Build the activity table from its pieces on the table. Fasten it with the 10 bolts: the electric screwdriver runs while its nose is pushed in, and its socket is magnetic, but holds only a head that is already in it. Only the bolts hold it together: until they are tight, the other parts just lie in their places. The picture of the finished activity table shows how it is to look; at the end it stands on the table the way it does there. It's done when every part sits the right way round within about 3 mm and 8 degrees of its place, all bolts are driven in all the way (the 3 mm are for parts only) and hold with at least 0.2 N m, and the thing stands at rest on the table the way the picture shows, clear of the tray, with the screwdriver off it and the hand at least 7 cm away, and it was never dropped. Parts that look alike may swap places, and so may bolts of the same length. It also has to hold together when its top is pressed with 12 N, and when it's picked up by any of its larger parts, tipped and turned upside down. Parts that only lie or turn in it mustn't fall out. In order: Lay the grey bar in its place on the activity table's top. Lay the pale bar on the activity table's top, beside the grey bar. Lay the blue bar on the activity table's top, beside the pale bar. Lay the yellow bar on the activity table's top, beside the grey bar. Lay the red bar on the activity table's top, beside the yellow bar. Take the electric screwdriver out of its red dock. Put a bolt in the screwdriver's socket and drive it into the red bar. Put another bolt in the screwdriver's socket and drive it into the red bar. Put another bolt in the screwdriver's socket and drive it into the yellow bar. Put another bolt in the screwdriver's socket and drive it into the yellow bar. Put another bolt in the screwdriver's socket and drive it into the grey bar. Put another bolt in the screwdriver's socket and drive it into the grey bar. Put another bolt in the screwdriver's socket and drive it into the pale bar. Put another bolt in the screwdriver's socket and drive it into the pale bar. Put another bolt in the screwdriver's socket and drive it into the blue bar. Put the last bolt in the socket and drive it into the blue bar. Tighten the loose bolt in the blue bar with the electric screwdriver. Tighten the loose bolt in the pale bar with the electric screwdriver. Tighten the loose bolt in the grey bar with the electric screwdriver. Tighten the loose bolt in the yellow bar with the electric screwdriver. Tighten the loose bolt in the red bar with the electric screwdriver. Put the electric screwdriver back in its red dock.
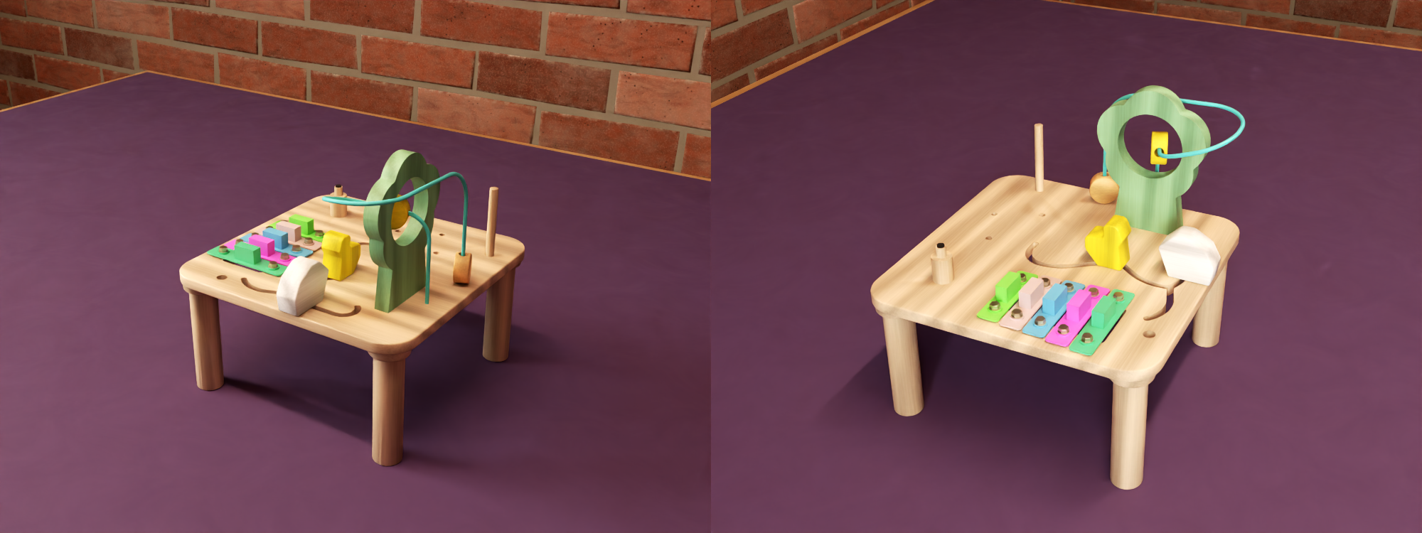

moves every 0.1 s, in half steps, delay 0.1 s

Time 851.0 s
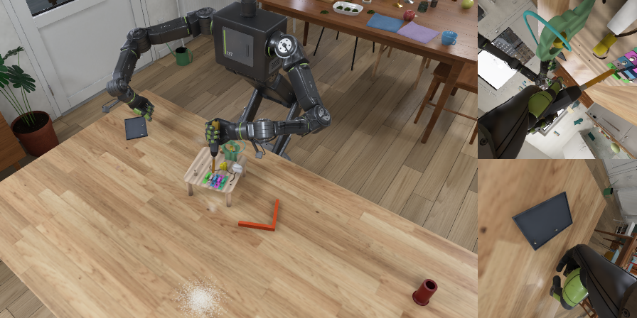C545 R398763570568568472478555580001t517535606i518559608m506543574r490540566l478539559e384701637 L462719488410509457539473412000t565404579i521469573m505472561r489473555l473465565e569730530

R483512506498474526500
R485512505498476526500
R483512506498476526500
R484512504498474528500
R485512505500476527500
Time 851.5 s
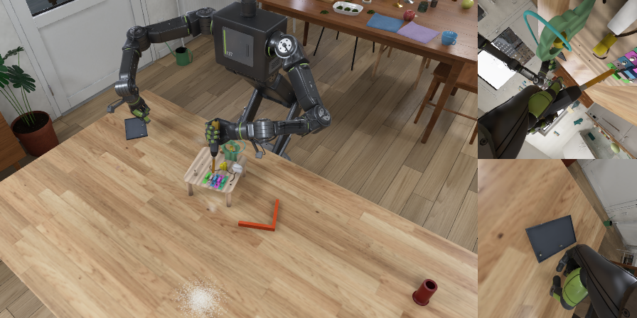C545 R393767572555582485447548570001t517535606i518559608m506543574r490540566l478539559e384698636 L462719488410509457539473412000t565404579i521469573m505472561r489473555l473465565e569729530

R485510505500476527500
R484510504498476528500
R485510505498476528500
R485510505500476527500
R485512505500478527500
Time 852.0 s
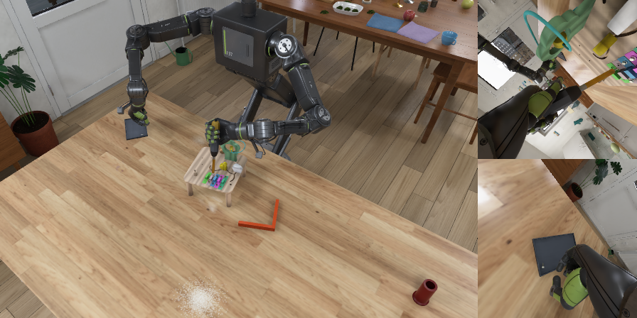C545 R388771573534594495422532554001t517535606i518559608m506543574r490540566l478539559e385696635 L462719488410509457539473412000t565404579i521469573m505472561r489473555l473465565e569729530

R487516505498478528500
R489516505498478528500e503496492
R497518504500478527500
R503518501499480525500
R504516503501486520500
